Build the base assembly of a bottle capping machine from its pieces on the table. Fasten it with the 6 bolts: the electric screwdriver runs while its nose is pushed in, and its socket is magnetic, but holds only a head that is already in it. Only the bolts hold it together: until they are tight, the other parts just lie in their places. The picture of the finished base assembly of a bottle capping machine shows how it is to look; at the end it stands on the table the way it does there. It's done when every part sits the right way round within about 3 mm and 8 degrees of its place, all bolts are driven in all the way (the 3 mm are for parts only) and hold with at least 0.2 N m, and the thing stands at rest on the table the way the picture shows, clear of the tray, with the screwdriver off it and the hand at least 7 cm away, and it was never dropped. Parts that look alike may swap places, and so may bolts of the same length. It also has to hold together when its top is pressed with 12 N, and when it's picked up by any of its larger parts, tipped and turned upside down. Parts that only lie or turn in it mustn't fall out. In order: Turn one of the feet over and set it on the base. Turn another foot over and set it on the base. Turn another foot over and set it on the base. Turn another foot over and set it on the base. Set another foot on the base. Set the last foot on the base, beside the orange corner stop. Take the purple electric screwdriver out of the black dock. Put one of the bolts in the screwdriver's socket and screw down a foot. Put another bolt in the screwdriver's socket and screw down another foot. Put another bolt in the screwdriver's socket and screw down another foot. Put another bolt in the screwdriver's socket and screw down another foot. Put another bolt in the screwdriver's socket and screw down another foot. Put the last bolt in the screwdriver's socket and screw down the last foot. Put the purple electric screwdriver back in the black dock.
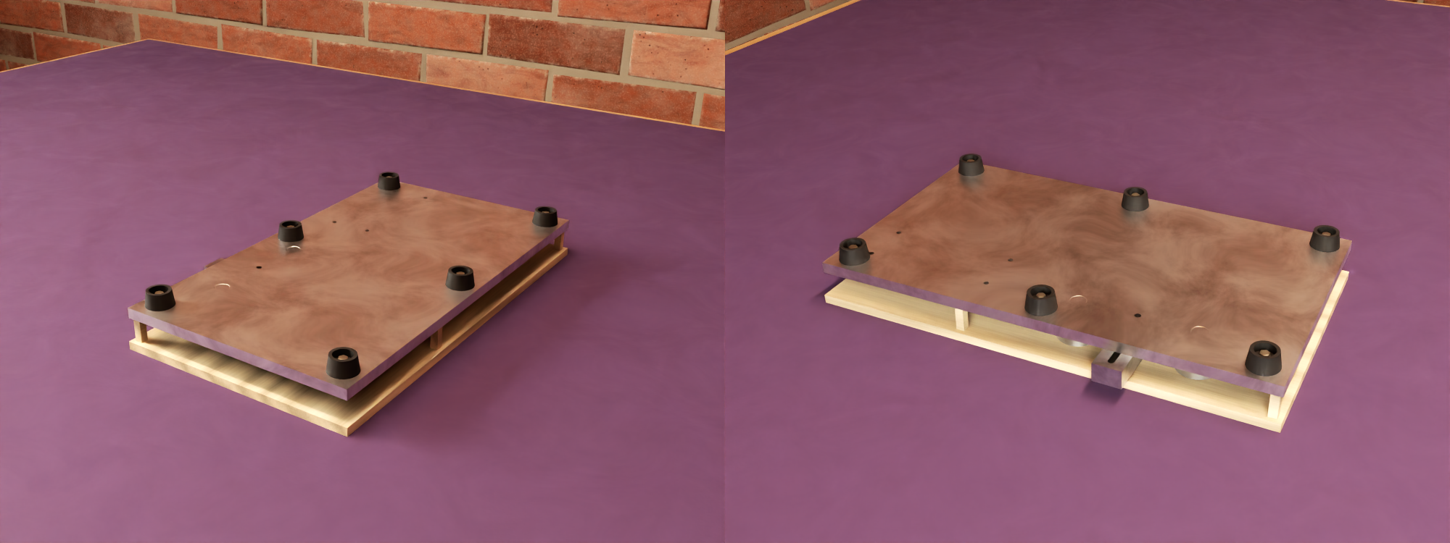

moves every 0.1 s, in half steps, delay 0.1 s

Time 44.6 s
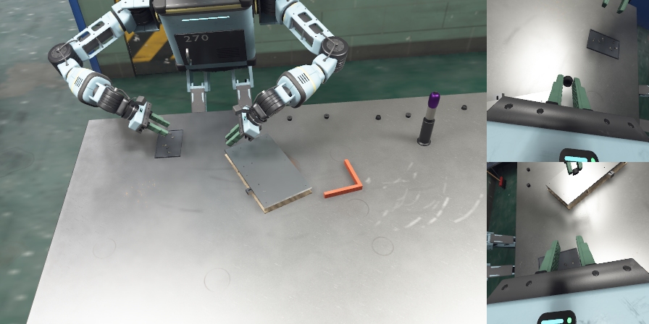C545 R411786579571570502496506400032e320743635 L467791563435576498490494599018e558743619

R401518492502506571500 L548528451504492428500
R404514493501506568500 L544528455504494435500
R414512496501506564500 L536532460503496445500
R437510497500504547500 L527534469502498465500
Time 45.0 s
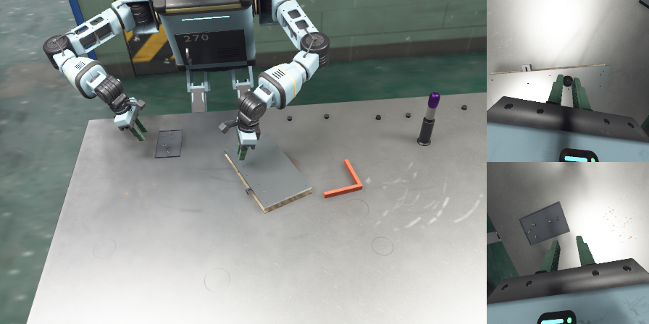C545 R389790577526597500488503401032e320734632 L478797552482598499482497598018e541732608

R461506498500502531500 L518534478500498482500
R482504500501500516500 L511530488
L504522493
hold
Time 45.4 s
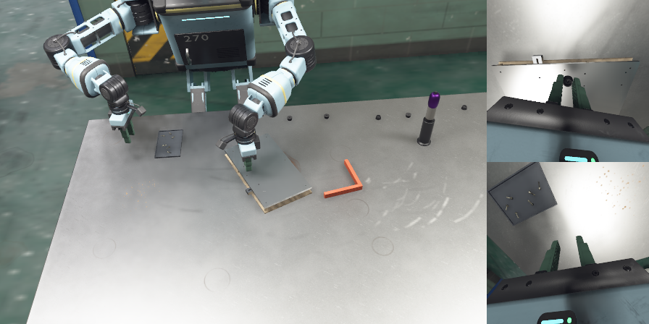C545 R379791577501600500485500401032e322732629 L483803546500600500480500598018e531733605

R502500501500500500500
hold
hold
hold
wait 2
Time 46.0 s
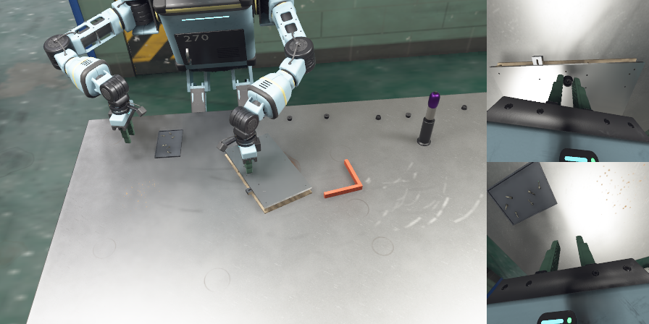C545 R379791577500600500485500401032e322732629 L483805546499600500480500598018e531734605

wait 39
L500502500
L497504496
L494506495
L494508495
L494508495
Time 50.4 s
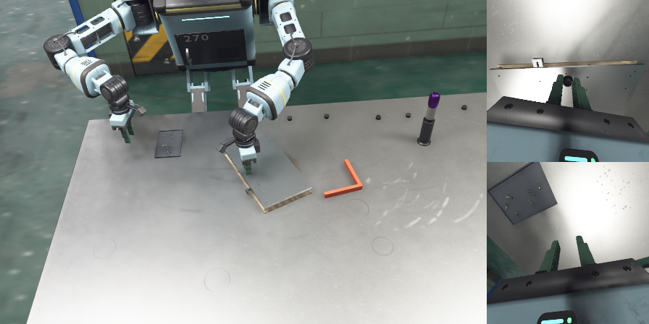C545 R379791577500600500485500401032e322732629 L482806545499600500480500598018e529734605

L494506495
L496506495
L496508498
L498510499
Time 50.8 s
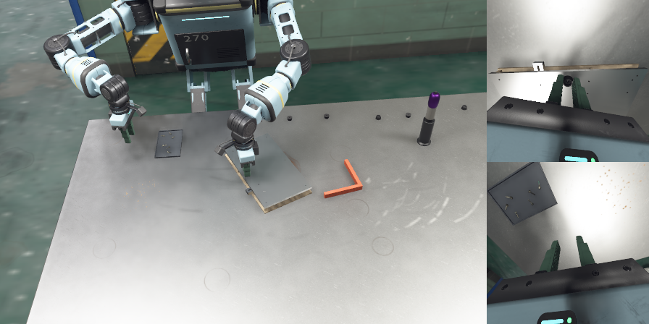C545 R379791577500600500485500401032e322732629 L481808544499600500480500598018e527735604

L500510500
L500508500
L500508500
L500500500
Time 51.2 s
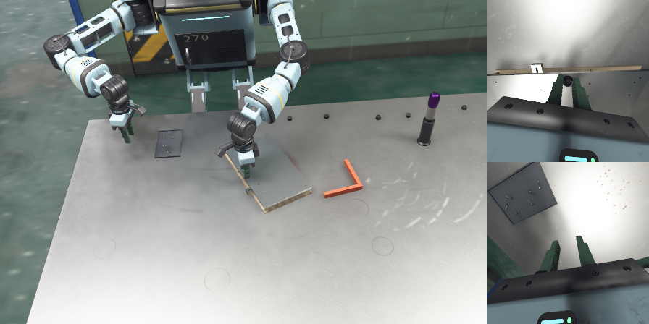C545 R379791577500600500485500401032e322732629 L481810544499600500480500598018e526736604

hold
hold
hold
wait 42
L500500500500500500514
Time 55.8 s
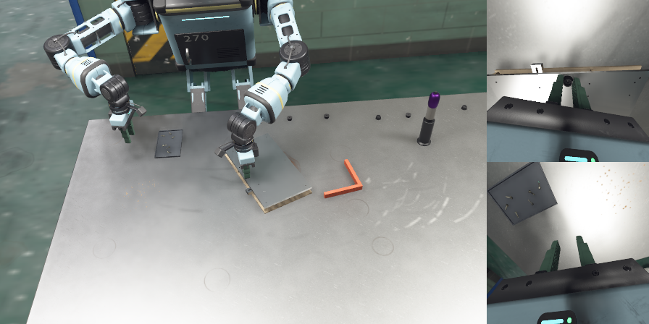C545 R379791577500600500485500401032e322732629 L481810544499600500480500598018e526736604

hold
hold
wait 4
L500498500
L501490498
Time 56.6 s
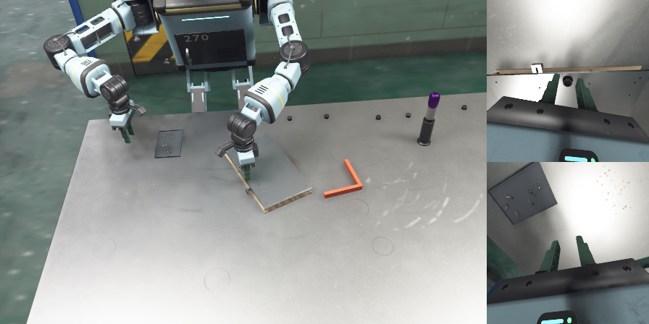C545 R379791577500600500485500401032e322732629 L481810544499600500480500598032e526736604

L501476498
L501460498
L500448500
L500446500
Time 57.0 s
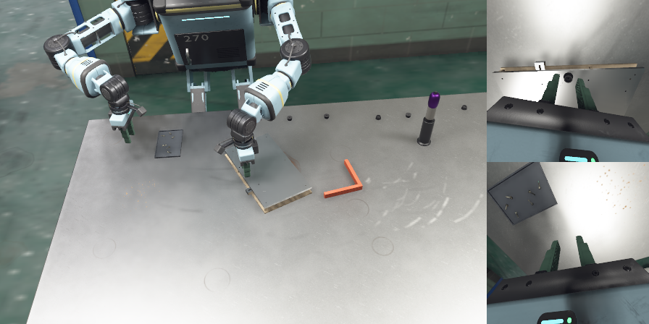C545 R379791577500600500485500401032e322732629 L481804544499600500480500598032e527734604

L500458500
L500474500
L500490500
hold
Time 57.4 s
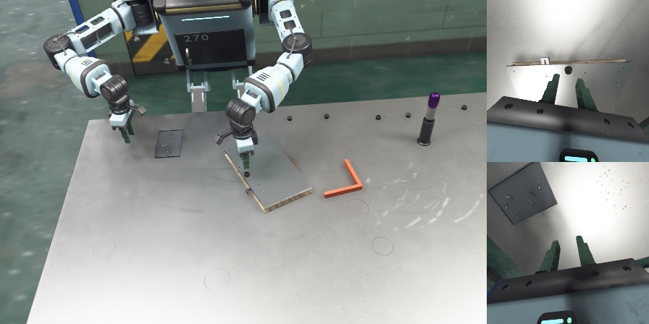C545 R379791577500600500485500401032e322732629 L481796543499600499480500598032e529729604

hold
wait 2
B499503500
B498507500
B498511500
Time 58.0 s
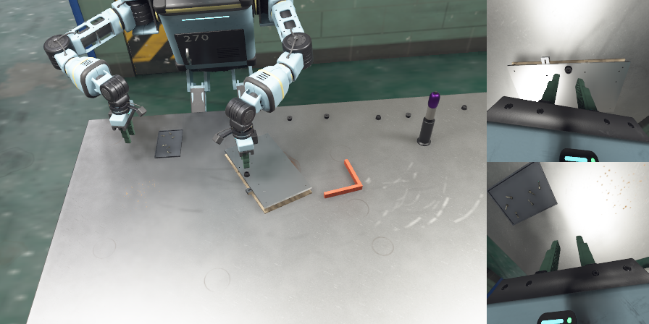C545 R379791577500600500485500401032e322732629 L481795544499600500480500598032e529729604

B497515500
B496520500
B495524500
B494526500
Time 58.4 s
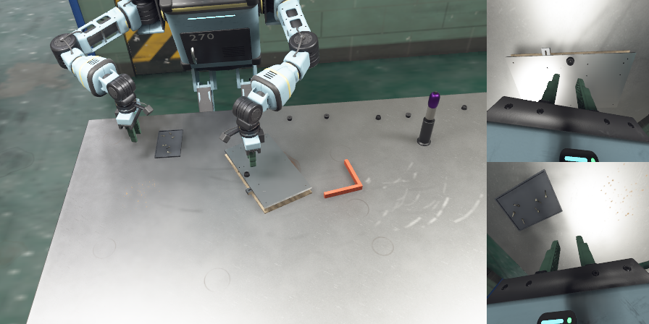C545 R384791578500600500485500401032e329732631 L487795545499600500480500598032e536729606

B493529500
B493532500
B492534500
B492535500
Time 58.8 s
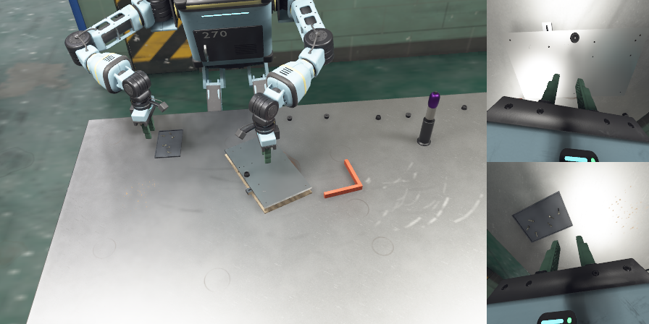C545 R396791581500600500485500401032e342732634 L499795548499600500480500598032e548729609

B492536500
B492537500
B492536500
B492536500
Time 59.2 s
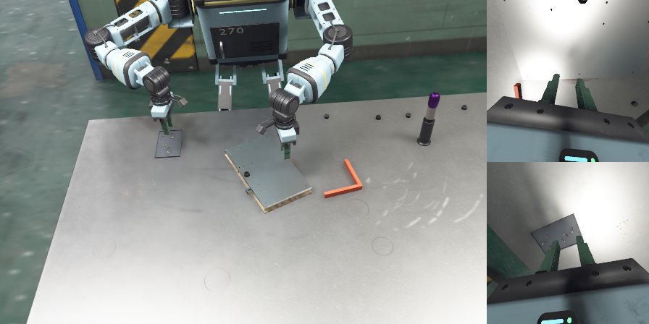C545 R414791586500600500485500401032e358732638 L517795552499600500480500598032e564729613

B492535500
B493533500
B493531500
B493528500
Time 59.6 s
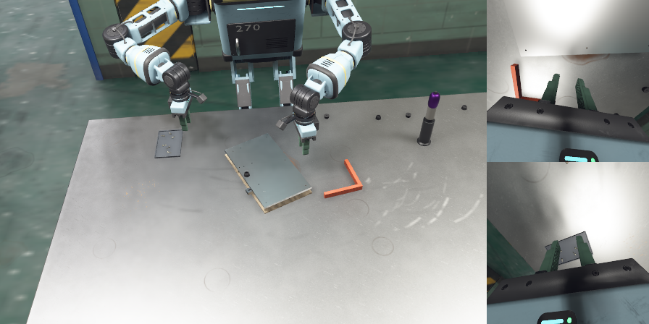C545 R430791590500600500485500401032e373732642 L532795556499600500480500598032e580729617

B494525500
B495522500
B496518500
B497514500
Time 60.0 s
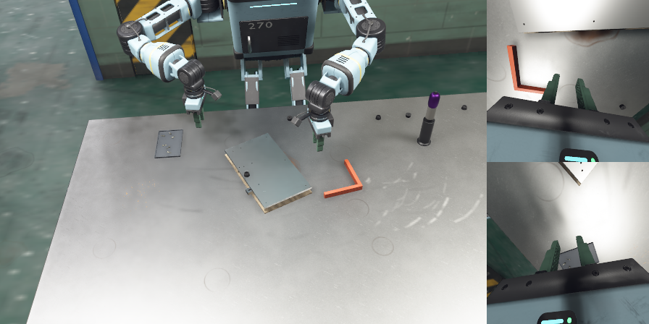C545 R441791593500600500485500401032e384732645 L544795559499600500480500598032e591729620

B498510500
B499505500
hold
hold
